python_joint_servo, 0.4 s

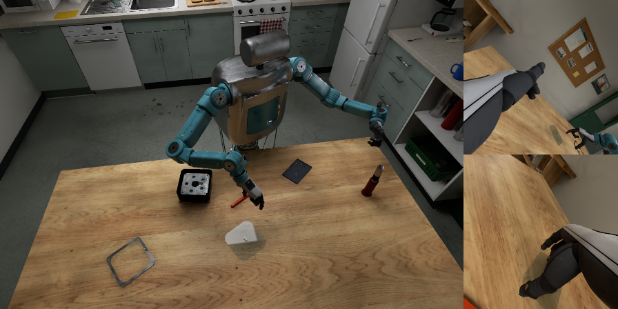R joints 35 60 -24 118 52 -72 25, 504 -315 885, 0 0 -100, 97 22 0, 54, tips 15 0 124, 15 95 125, 6 43 75. L joints 38 39 -4 73 125 -72 17, 557 275 1012, -19 -98 8, -98 19 6, 0, tips 64 -96 79, 23 -80 105, 5 -84 111. Torso joints 251. Base. Camera 1005 -707 1902, -58 34 -75, 53 85 -3
right.servo_j([0.615, 1.049, -0.418, 2.055, 0.916, -1.260, 0.429])
right.gripper.move(0.054)
right.move_thumb(0.015, 0.000, 0.124)
right.move_index(0.015, 0.095, 0.125)
right.move_middle(0.006, 0.043, 0.075)
left.servo_j([0.664, 0.680, -0.070, 1.265, 2.181, -1.259, 0.302])
left.gripper.move(0.000)
left.move_thumb(0.064, -0.096, 0.079)
left.move_index(0.023, -0.080, 0.105)
left.move_middle(0.005, -0.084, 0.111)
torso.move(0.251)
base.move(0.000, 0.000, 0.000)

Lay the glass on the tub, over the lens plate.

right.servo_j([0.639, 0.994, -0.437, 1.800, 0.900, -1.149, 0.305])
right.gripper.move(0.019)
right.move_thumb(0.016, 0.026, 0.124)
right.move_index(0.017, 0.069, 0.124)
right.move_middle(0.006, 0.043, 0.072)
left.servo_j([0.664, 0.845, -0.150, 1.456, 1.941, -1.253, 0.251])
left.move_index(0.023, -0.081, 0.105)
left.move_middle(0.005, -0.085, 0.111)
